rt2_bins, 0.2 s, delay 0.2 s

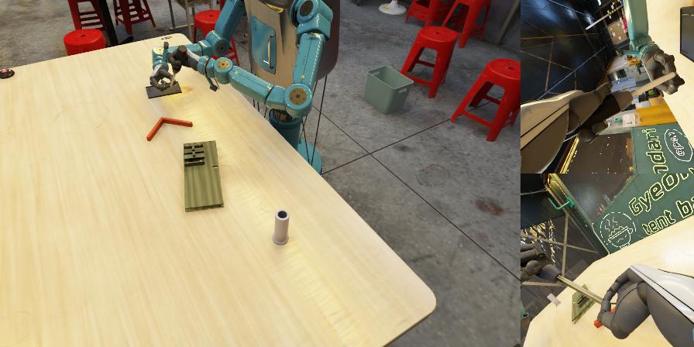R 541 -36 111, -34 92 -20, 94 34 -3, 0, tips 17 39 106, 19 51 108, 7 45 63. L 570 38 249, 95 -26 -19, 15 87 -46, 0, tips 68 -95 78, 21 -31 72, 5 -29 62. Base. Camera 839 1181 833, -36 -61 -71, -87 50 1

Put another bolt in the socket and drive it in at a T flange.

0 128 128 128 128 128 128 255 128 128 128 128 128 128 128 128 128 131 122 130 142 136 132 255 128 128 128 128 128 128 128 128 128 128 128 128
